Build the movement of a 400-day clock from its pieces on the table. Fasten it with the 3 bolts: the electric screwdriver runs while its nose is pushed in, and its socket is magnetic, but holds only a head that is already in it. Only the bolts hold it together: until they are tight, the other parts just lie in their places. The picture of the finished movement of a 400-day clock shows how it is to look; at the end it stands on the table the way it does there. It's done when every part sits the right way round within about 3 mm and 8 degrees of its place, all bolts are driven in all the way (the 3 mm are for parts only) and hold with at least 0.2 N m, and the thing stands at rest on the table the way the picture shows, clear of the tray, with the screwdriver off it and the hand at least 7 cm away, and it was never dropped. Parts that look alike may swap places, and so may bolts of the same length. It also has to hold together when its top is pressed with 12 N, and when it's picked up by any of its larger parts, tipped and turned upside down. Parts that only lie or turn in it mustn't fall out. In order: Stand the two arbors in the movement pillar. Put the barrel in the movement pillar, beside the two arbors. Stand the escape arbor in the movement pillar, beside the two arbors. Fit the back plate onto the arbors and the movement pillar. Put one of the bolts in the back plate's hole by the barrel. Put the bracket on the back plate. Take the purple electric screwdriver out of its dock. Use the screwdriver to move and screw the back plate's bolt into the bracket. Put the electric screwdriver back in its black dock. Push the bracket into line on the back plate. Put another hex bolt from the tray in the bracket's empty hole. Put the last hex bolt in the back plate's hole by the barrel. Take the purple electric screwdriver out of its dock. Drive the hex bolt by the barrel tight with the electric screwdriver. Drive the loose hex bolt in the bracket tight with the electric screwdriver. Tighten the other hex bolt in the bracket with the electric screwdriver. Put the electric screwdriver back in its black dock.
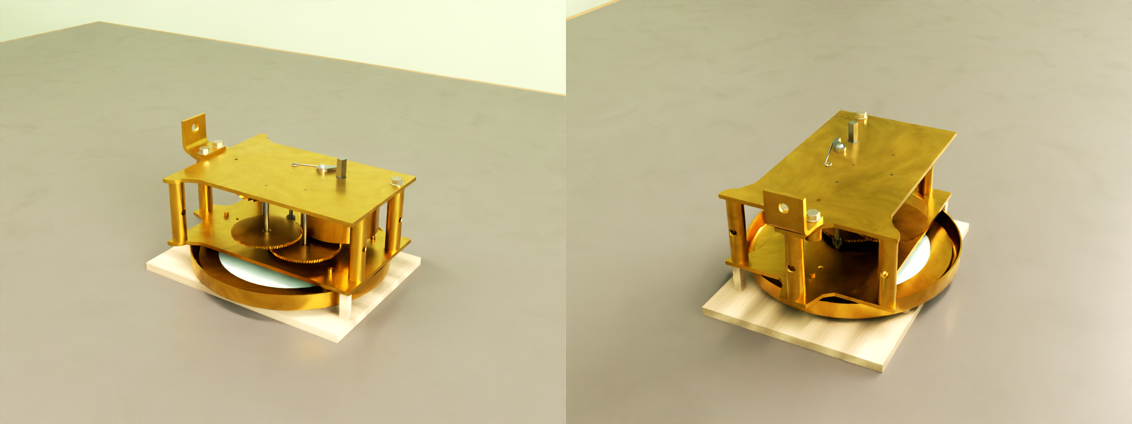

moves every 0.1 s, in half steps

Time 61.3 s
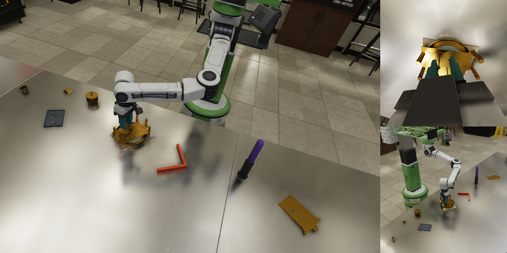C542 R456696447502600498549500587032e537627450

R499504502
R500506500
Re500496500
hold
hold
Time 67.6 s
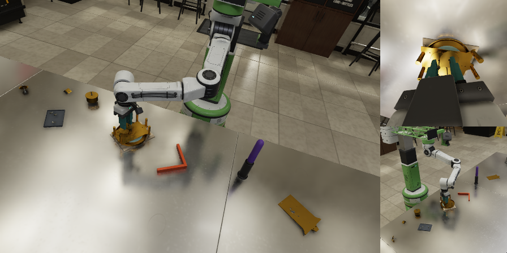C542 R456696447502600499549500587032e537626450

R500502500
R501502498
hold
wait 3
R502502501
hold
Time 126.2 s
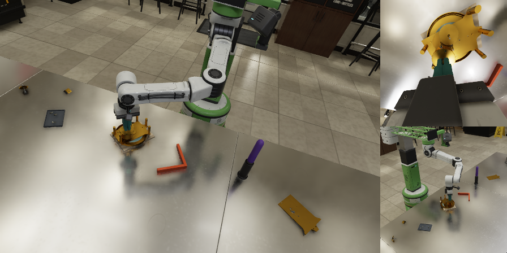C542 R459689436499600499589501545004e541623449

R503498500502500507500
R503496500503500505500
R500494500
R500496500
R500500500
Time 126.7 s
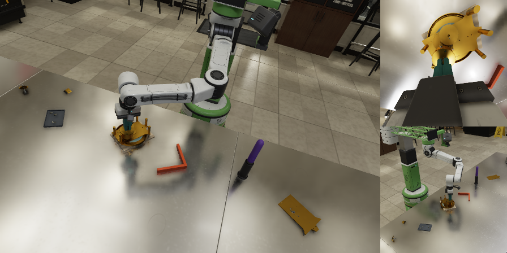C542 R460689436496600501589503545004e543624448

hold
R500502500
hold
R499500502
hold
R498502499
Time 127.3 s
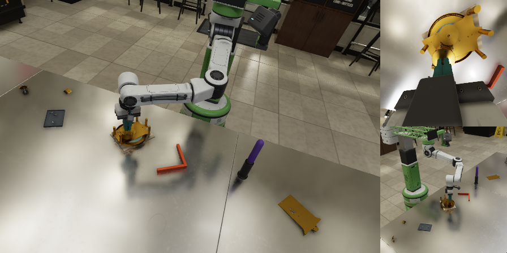C542 R460689436496600501589503545004e543624448

R500502497
R503502497
hold
R504502501
Re503494500
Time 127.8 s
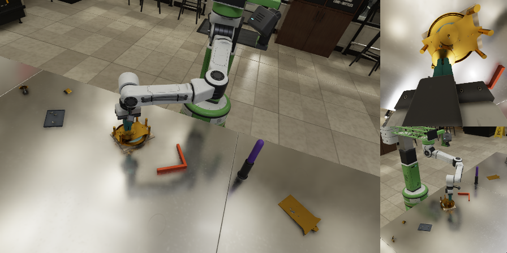C542 R460689436495600501589504545004e543624448

R503502503
R500500503
hold
R497496500
R496498499
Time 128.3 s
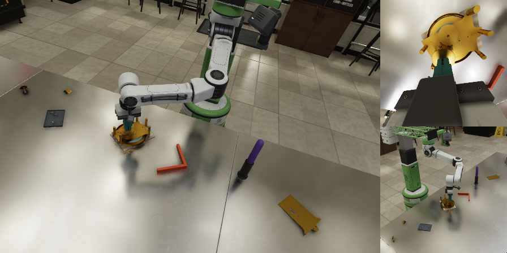C542 R460689436496600501589503545004e543624448

R497498497
R498498496
R501498498
hold
R500500503497500497500
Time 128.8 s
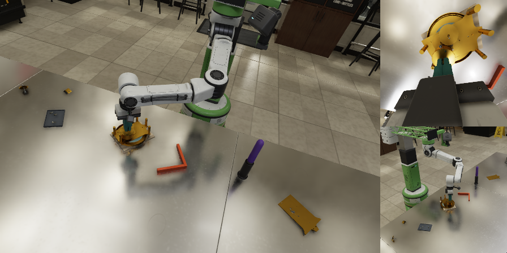C542 R460690436496600501589503545004e543624449

R497500503497500495500
R499498502497500495500
hold
R500498500
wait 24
R500500500500500500514
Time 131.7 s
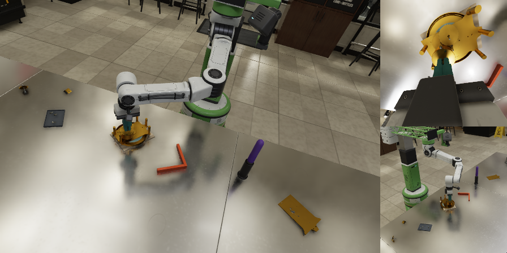C542 R459690436499600499589501545004e541623449

R500500500500500500508
hold
hold
hold
hold
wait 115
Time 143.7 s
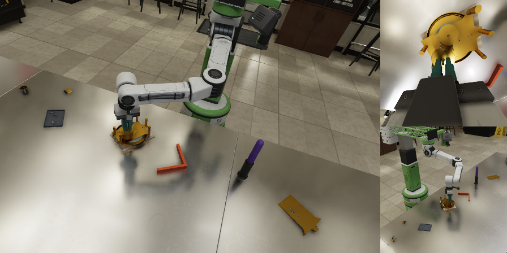C542 R459690436499600499589501545012e541623449

R500494500
R500484500
R499472502496500499505
R490468505488498492500
R480474512477494483500
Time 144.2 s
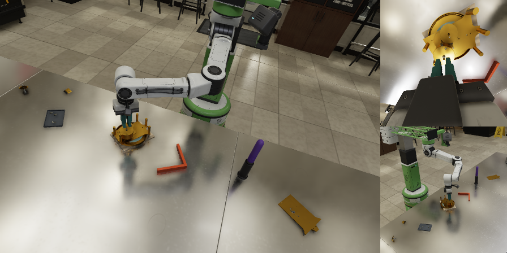C542 R458684437503600494589501546012e540620448

R469492518465492473500
R459504523456490468505e385462528
R454508527450488466497
R454506527448490466500
R457504526448492469500
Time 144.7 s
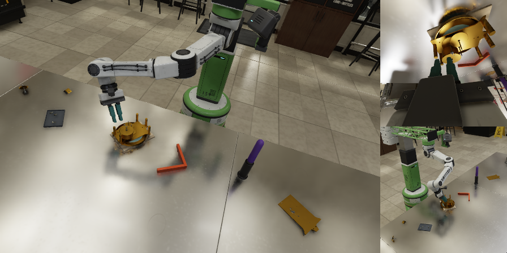C542 R447685443532584456584497554017e510612458

R460506526452492473507
R467504524460492476500
R475502521469494481500
R483502514478498486500
R489502509485500493500
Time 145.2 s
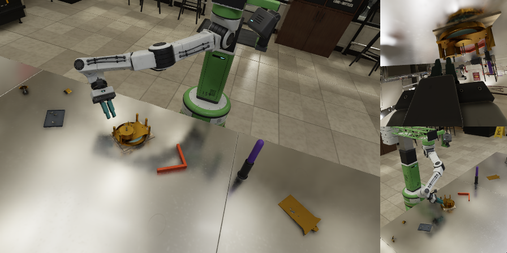C542 R441686448547562437581500559014e488617475

hold
hold
hold
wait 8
B500499500
B499495500
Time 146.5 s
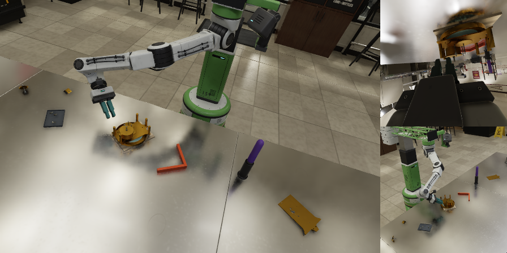C542 R440686449547560435581500559014e487617477

B498490500
B497485500
B497480500
B496476500
B495471500
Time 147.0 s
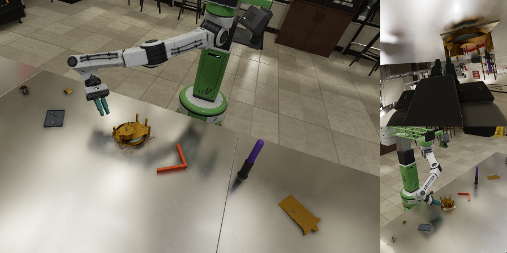C542 R431687453547560435581500559014e478617481

B494467500
B494463500
B493459500
B492456500
B492453500
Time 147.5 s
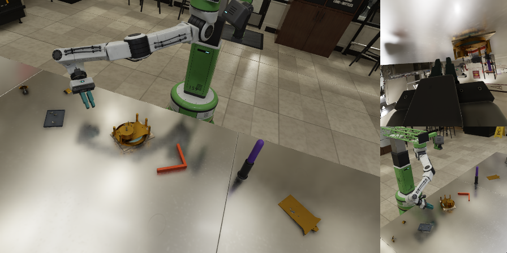C542 R414687461547560435581500559014e459617490

B492450500
B491447499
B490446499
B490445500
B490443500
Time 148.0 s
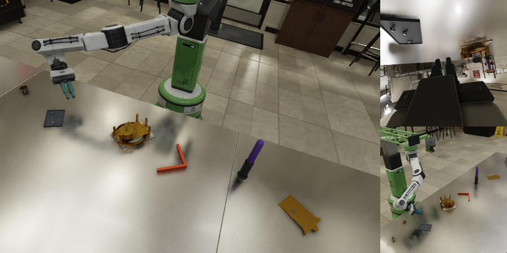C542 R385686475547560435581500559014e432617503

B490442500
B491443500
B491444500
B490444500
B490445499
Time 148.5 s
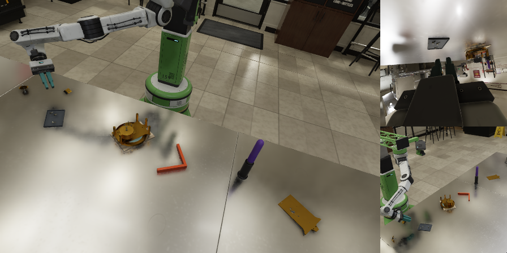C542 R357686488547560435581500559014e403617516

B491447499
B492450500
B492452500
B492455500
B492458500
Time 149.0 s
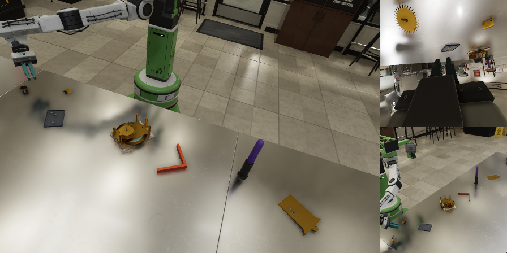C542 R331687500547560435581500559014e378617528

B493462500
B494466500
B495470500
B496474500
B496479500
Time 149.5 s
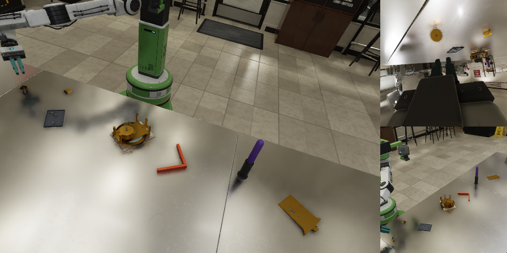C542 R315686508547560435581500559014e362617536

B497484500
B498489500
B499494500
hold
hold
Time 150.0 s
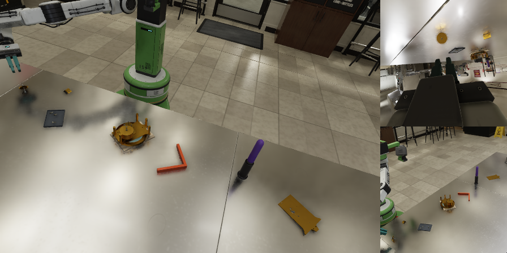C542 R310686511547560435581500559014e357617538

hold
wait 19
R501502498
R507508495
R509518492500498500500
R511528491
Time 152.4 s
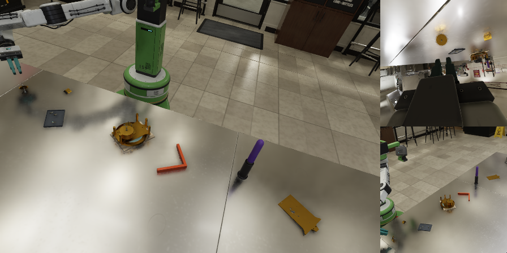C542 R312689509547560435580500559014e358618538

R509532492
R507526495
R503514497
R501506498
hold
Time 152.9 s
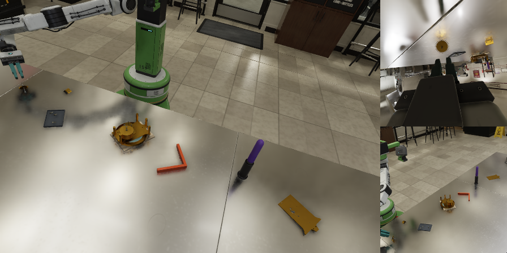C542 R313694508548560435580500559014e358622538

hold
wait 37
R504506498
R507516495
R508526491501500498500
R509534486
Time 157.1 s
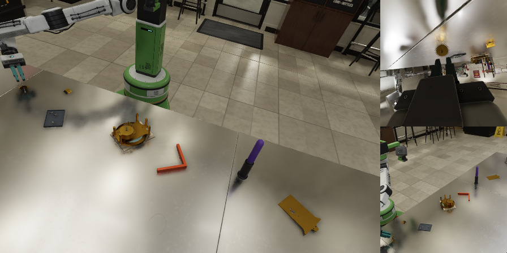C542 R314698507548560436580500559014e359624538

R509534489
R505530494
R503522497
R501518498
R500510500
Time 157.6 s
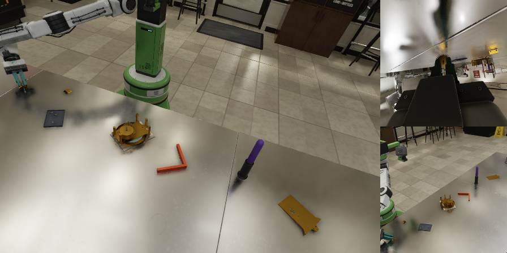C542 R315705505548560436580499560014e359629539

hold
hold
R500500500500502500486
hold
hold
R500498500
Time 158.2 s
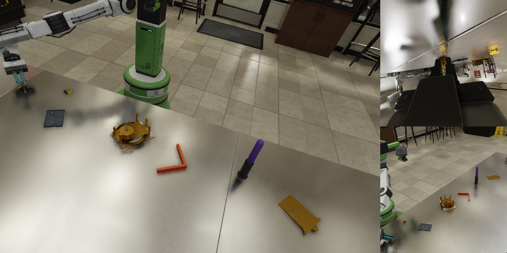C542 R315705505547560435581499559014e359629539

hold
hold
hold
hold
hold
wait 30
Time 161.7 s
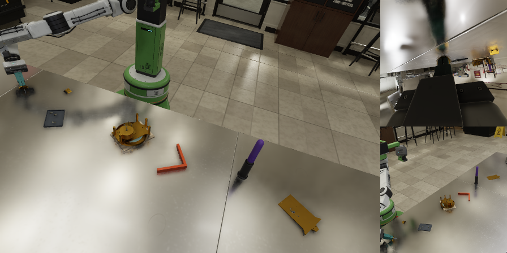C542 R315705505547560435581499559002e359629539

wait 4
R500498500
R500488500
R501474498
R512470495508498506500e526466467
R528474492518498516500
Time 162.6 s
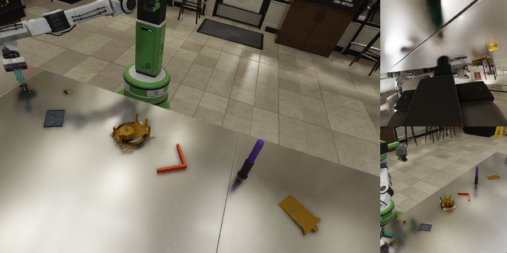C542 R317700505546564438581500559002e361626536

R550480487532498524500
R568488482544498532500
R583490476548498536500
R592490475546498536500e678488423
R596486474541498532500
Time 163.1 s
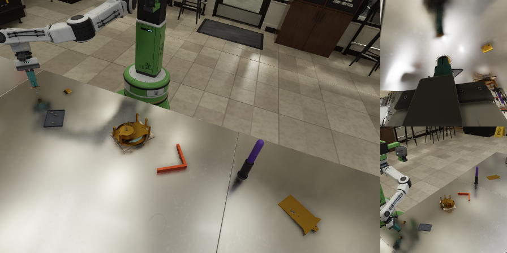C542 R336697499523592468580501560002e396619513

R595484471536498528500
R595484468532498524500
R594482467527498520500e636506497
R594484467523498517500
R595486465518498513500
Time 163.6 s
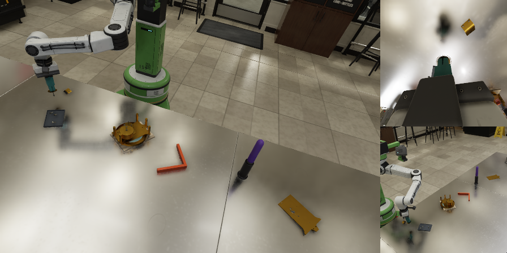C542 R361693491505600492579501562002e435620509

R599488463515498510500e602502518
R602486463512498508500
R603484464507498504500
R602482466505498504500
R602480463e575486529
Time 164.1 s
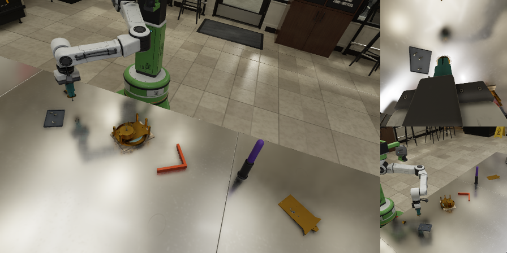C542 R388689481499600500578501563002e460621515

R600480462
R599482461501498498500e558504531
R602484463
R603484462500498500500
R605480463e548514533
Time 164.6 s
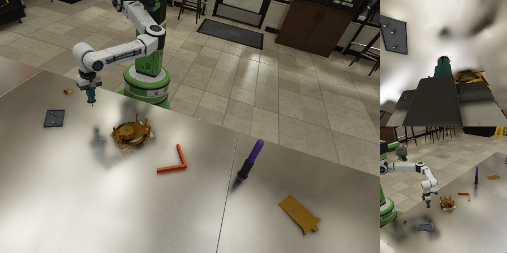C542 R415684470499600501577500564002e476620523

R602480463500498500500
R599482466502498501500
R598482465502498501500
R598486465502498501500
R598484465503498503500
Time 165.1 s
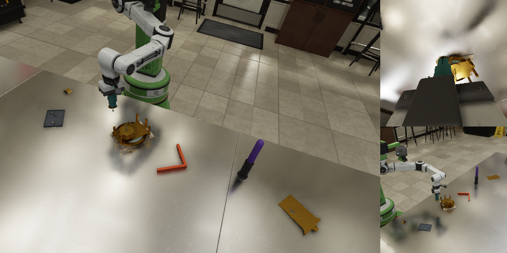C542 R441680461497600502576501565002e485621530

R601484465503498503500
R596484464503498503500
R591486464502498504500
R578494469
R562502476502498501500
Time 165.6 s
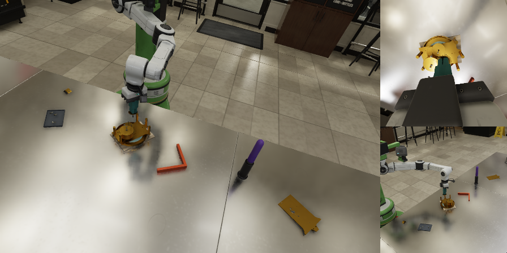C542 R463677452494600505575502566002e485620530

R535510483
R515520492
R504518498
hold
hold
hold
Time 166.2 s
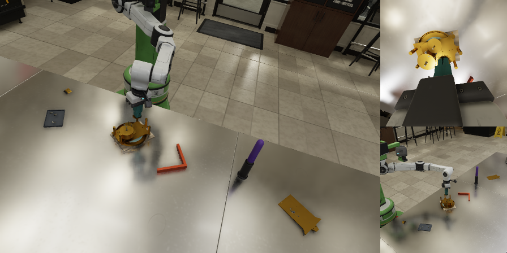C542 R468680450494600505574501567002e484621529

hold
hold
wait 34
R500504500
R498514499502500501500
R500528497
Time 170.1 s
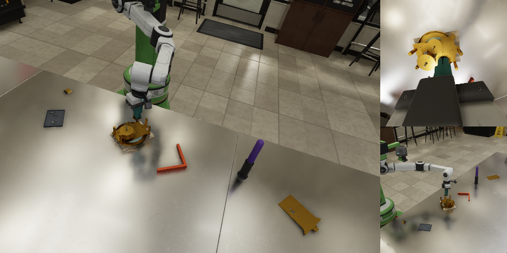C542 R468682450493600506574501567002e483622529

R500538497
R502540501499500502500
R502538501497500503500
R503528503495500503500
R502514501493500505500
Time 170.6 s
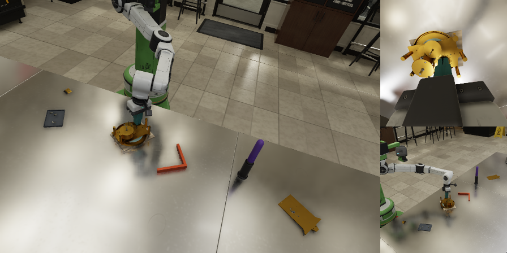C542 R468692450491600503574504567002e483627530

R500504503494500508500
R500502500494500508500
R500502500494500508500
R499502502494500508500
R500502503494500508500
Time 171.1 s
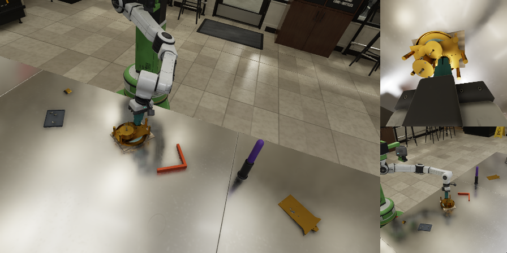C542 R468692450484599498574513566002e486630533

R502502501495500506500
R500502500496500505500
R500502500
R500504500
hold
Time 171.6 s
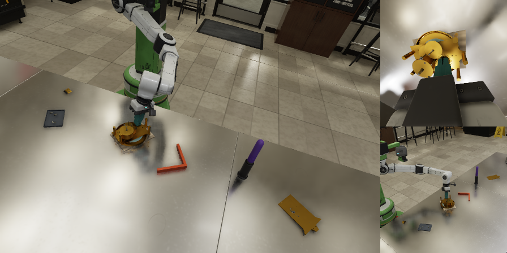C542 R468693450482598495573517566002e488632535

R500502500
R500502500
hold
hold
R503500500
hold
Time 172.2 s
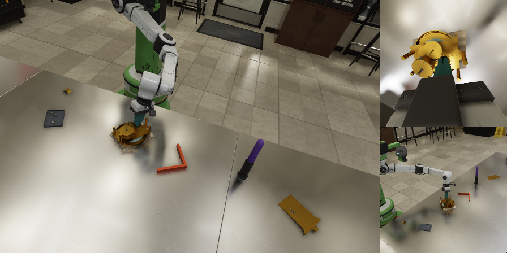C542 R469694450481598495573517566002e487632535

R502500501
R499500504
hold
R497500503
R497500500
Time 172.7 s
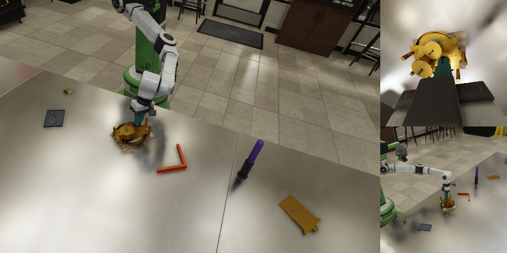C542 R468694450482598495573517566002e488633536

hold
R498500499
R498502499
R500502500500488503500
R502500501502460507500
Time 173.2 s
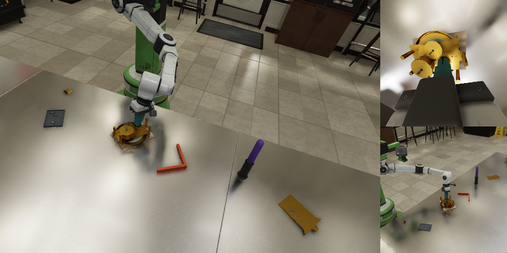C542 R468694450481598494568517571002e488633536

R502498501505438510500
R502498501508430509500e510504513
R500498500510444503500
R497498497511470493500
R494500495513496485500
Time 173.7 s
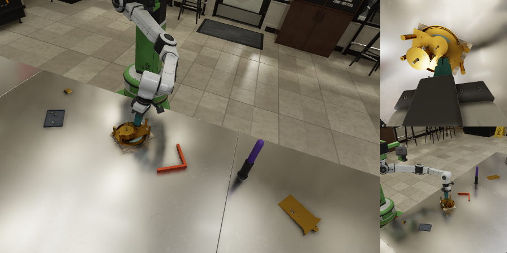C542 R468694450483598494531511594002e488633537

R494500495516516482500
R494498495513534485500
R497500497505552491500
R498500499500566497500
R498500499500570500500
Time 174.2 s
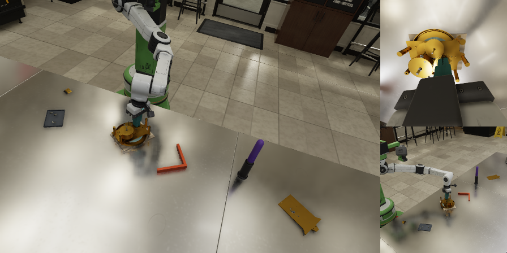C542 R468694449493600504567502574001e481629529

R497500500500558500500
R497500500500532500500
R497500500501506498500
R496500499501486498500
R496498499500482500500e501494498
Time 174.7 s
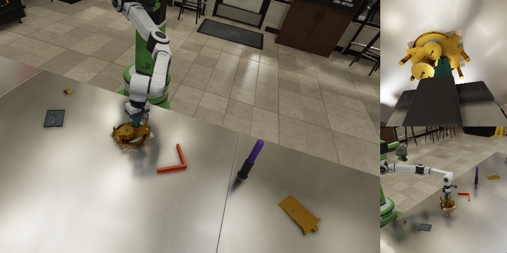C542 R468694449495600506577500564002e479628527

hold
R497498500500496500500
hold
hold
hold
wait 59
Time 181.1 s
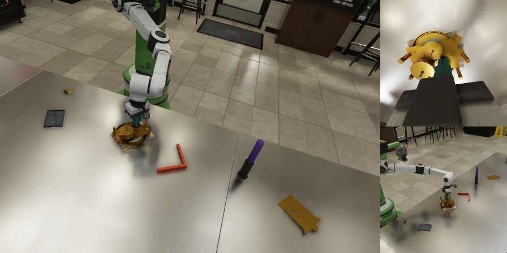C542 R468694449495600506575500567002e480628528

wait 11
R497500500497500503500
R499500502491500508500
R502498504486498514500
R503498505483494517500
R505498507486482517500
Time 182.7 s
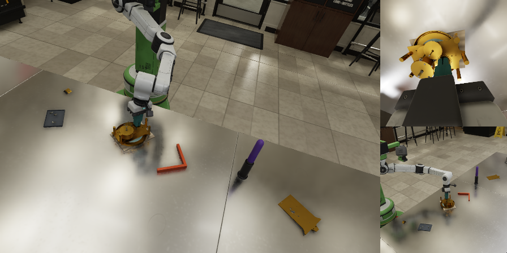C542 R468694450487599497573511567002e486631534

R502498504497448516500
R502500501508414515500
R500500500512398513500e508508512
R500500500515392513500
R500500500515392513500
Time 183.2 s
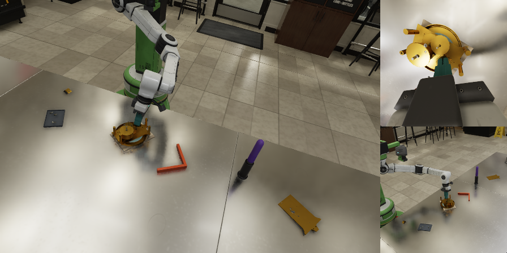C542 R468694450480598489518514597002e490635539

R500500500514392514500e511510515
R499498502514390514500
R499500502515390513500
R499500502515392513500e505506510
R499500502514404509500
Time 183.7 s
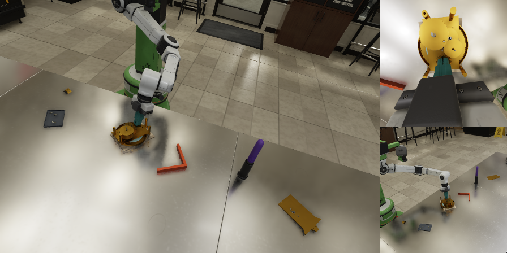C542 R468694451483597483420496560002e492637542

R498498499514442499500
R494498498516484487500
R493498496516512482500
R493500496513534485500
R496500499508568491500
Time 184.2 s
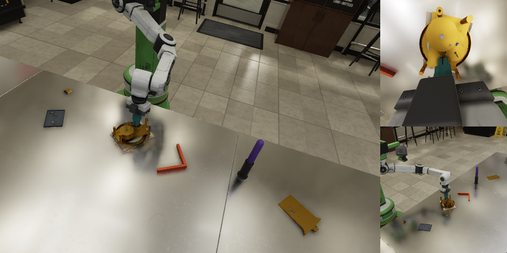C542 R467694450495600492412499548002e487633535

R497500500503596497500e489486485
R499500502500610500500
R499500502500612500500
R497500500500612500500
R497500500502612501500
